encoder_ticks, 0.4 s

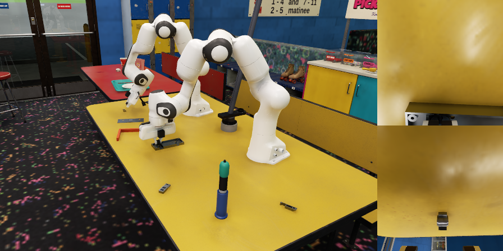R joints 14 26 -40 144 140 30 38, 452 -596 52, 60 -14 -79, 22 98 0, 44. L joints 16 34 21 126 -27 23 -29, 478 11 26, 0 -3 -100, -100 -4 0, 3. Camera 1016 1326 711, -45 -81 -39, -88 48 1
2204,2341,1596,3684,3640,2390,2480,44,2227,2440,2286,3478,1741,2312,1714,3

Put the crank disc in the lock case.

2204,2340,1596,3684,3640,2390,2480,44,2227,2440,2286,3478,1741,2312,1714,18
